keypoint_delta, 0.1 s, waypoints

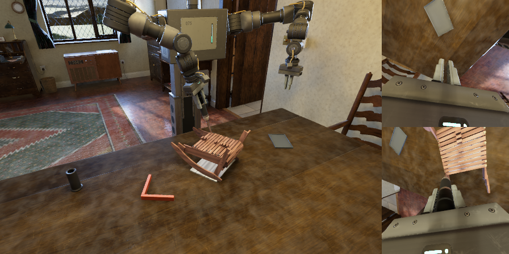R 43 369 926, 31 95 9, -55 25 -79, 30. L 532 373 1164, 0 100 0, -73 0 68, 9. Base. Camera 657, -1 47 88, 100 2 0

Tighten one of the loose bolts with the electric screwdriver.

R463516489511493486546482535 L502502501502500496496500503 B500500501
